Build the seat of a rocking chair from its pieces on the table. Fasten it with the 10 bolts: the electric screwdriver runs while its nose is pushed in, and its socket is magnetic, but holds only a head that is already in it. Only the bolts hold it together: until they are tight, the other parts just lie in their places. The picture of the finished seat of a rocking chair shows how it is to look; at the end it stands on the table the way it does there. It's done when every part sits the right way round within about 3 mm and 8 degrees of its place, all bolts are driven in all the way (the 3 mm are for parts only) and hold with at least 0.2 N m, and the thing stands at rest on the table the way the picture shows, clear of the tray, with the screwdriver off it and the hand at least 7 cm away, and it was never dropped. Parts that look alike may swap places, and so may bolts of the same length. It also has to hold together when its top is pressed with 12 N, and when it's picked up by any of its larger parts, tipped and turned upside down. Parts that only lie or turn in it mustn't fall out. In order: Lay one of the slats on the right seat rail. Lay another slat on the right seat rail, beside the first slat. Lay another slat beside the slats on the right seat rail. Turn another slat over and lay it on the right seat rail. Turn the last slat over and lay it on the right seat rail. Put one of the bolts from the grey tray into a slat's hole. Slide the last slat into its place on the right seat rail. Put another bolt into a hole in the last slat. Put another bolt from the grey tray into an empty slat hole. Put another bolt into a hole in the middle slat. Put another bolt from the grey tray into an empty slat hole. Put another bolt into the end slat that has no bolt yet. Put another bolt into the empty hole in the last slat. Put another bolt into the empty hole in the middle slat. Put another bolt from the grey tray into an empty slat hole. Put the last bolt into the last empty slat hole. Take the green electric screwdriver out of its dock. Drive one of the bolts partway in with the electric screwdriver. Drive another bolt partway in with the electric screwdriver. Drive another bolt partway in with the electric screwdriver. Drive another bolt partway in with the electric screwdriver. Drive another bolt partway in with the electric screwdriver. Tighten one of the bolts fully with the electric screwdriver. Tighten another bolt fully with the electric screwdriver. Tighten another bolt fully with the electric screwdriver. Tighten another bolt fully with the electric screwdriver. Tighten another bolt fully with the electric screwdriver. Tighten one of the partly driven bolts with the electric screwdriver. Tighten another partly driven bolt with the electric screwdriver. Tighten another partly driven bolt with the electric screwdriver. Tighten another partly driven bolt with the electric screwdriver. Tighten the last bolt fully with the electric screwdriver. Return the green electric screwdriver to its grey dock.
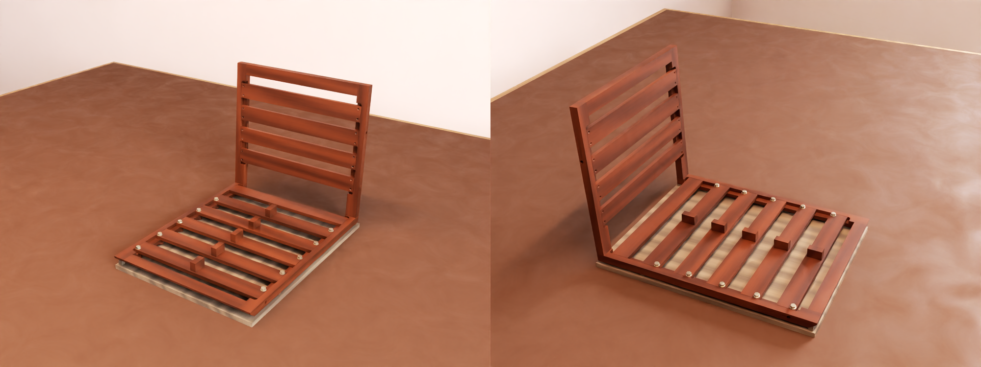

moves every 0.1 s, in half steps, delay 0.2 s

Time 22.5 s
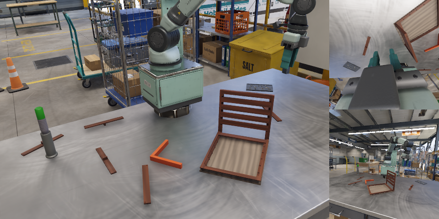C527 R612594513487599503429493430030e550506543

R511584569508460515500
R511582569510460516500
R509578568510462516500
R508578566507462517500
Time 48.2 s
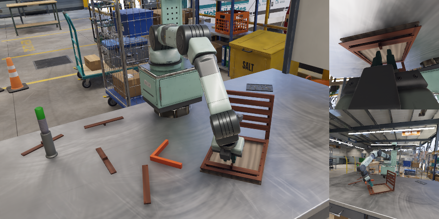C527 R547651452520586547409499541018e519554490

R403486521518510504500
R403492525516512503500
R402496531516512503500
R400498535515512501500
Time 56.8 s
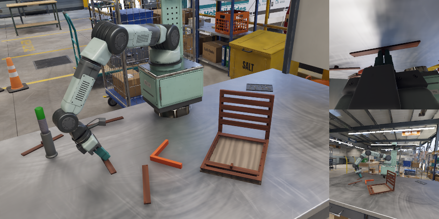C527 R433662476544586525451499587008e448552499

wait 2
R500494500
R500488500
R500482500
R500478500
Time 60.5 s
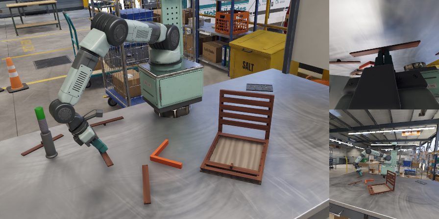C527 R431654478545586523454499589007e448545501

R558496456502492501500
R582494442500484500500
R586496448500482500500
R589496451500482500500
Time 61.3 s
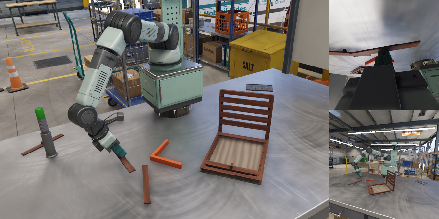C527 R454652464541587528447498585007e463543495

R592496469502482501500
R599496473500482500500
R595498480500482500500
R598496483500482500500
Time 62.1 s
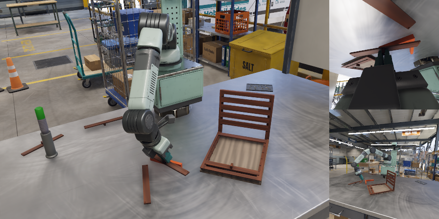C527 R496650452532587538426497567007e489544489

R599494505500486500500
R597496511500484500500
R596498514502484501500
R598500517502484501500
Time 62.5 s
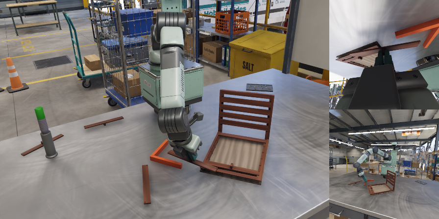C527 R518649453526587542418497557007e503544489

R597502519500486500500
R584504519500488500500
R574508520500488500500
R557514519500490500500
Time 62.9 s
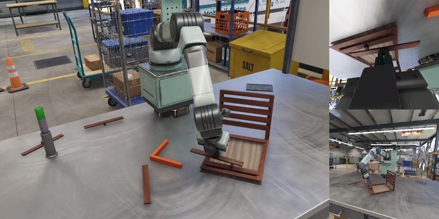C527 R539649456521587546412496547007e516546491

R545520517500494500500
R525520508
R511518504500498500500
hold
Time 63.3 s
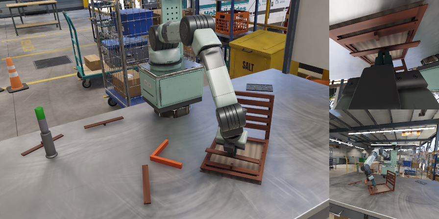C527 R552652460517587547409496541007e524549492

hold
R500500500
hold
hold
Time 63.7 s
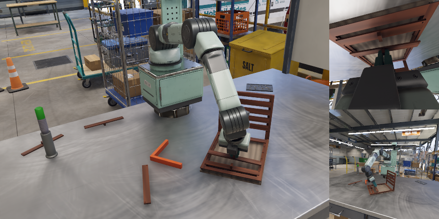C527 R554655461516587547408496540007e525551492

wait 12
R498504499
R498508499
R500510500
R500510500
R500508500
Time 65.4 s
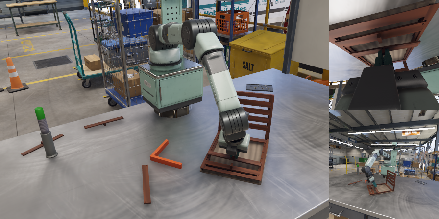C527 R554656461516587547408496540007e525551492

R502504501
R502502501
R503502499
hold
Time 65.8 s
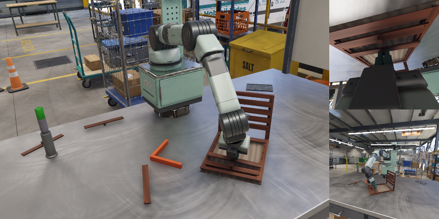C527 R554657461516587547408496540007e525553492

R502500501499500497500
R500502500
R501502498499500497500
R500502500499500497500
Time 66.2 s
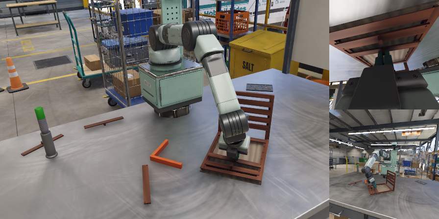C527 R554657461517587547408497540007e525553492

R500502500497500497500
R500502500499500497500
R500502500499500497500
R499502502
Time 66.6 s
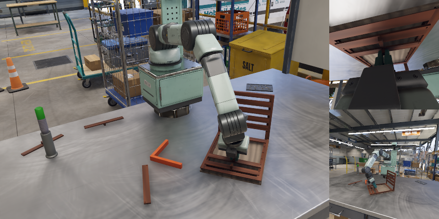C527 R554658461519587546408499540007e524552492

R499502502
R498504499
hold
R500502500
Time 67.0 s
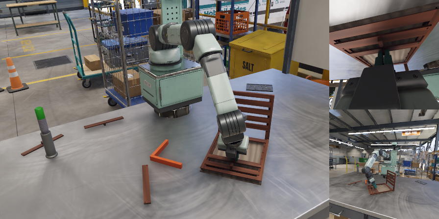C527 R554658461519587545408500540007e524552492

R500504500
hold
R500500500
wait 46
R500500500500500500511
hold
hold
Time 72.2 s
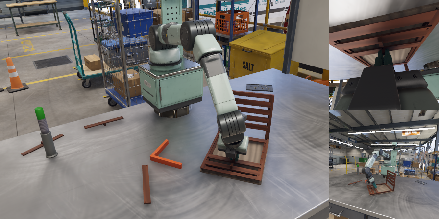C527 R554658461519587545408500540007e524552492

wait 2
R500492500
R500480500
R491466503502502501500
R476458509504504501500
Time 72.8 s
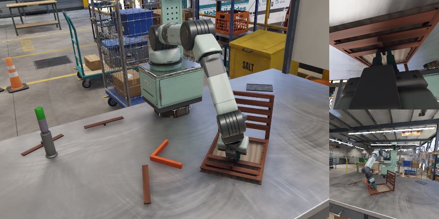C527 R554658461519587545408500540018e524552492

R448460517506508502500
R424470528509514505500
R409480534511518506500
R405484534511518506500
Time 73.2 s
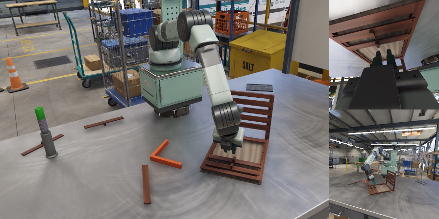C527 R548650463520586547410498543018e520543493

R402488536509520505500
R404492536509522505512
R402494536509524505500
R404494536509524505500
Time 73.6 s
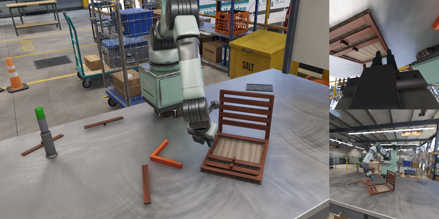C527 R528646470524584549417491555018e509534493

R407498535510526503500
R407502535510528503500
R404502536507530504500
R407502533505530504500
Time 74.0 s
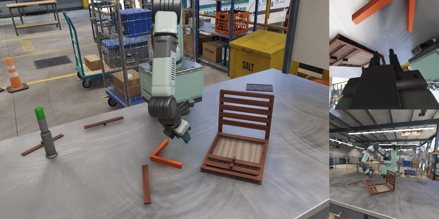C527 R507645478531581550429485569030e496530494

R406500530505532504500
R403500532505532504500
R404500530503532503500
R404500530503534503500
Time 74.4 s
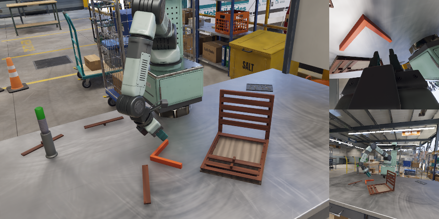C527 R486645486540580545448480583030e482528496

R404498530503536503500
R407498533503536503500
R409498536501536503500
R405498539501536504500
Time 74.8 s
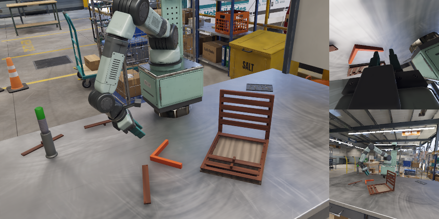C527 R465645492549580535472476593030e467528499

R407500541501534504500
R411502541501534504500
R409504542500534506500
R409504542498532506500
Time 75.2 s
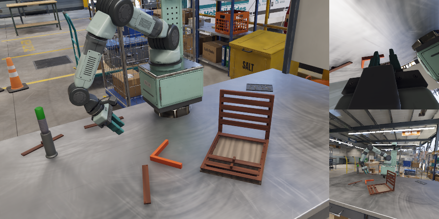C527 R444645500555581522498475597030e453529506

R409504542498532506500
R406502543500532506500
R408502537498530508500
R403504540497530510500
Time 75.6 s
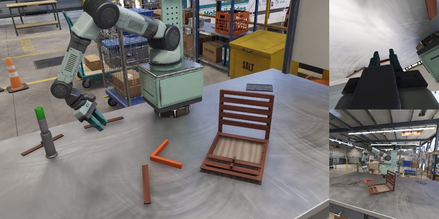C527 R424646510555583507524476594030e439531514

R402504536497528510500
R402502529496524511500
R395502519498522514500
R393502505496520513500
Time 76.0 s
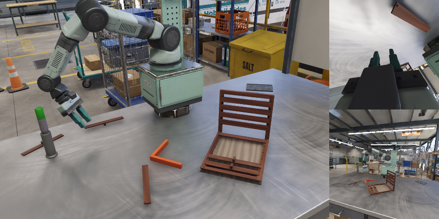C527 R403646518550586494545480587030e428535523

R396506491495516515500
R397508481494512517500
R407514470495508515500
R422518462493504515500
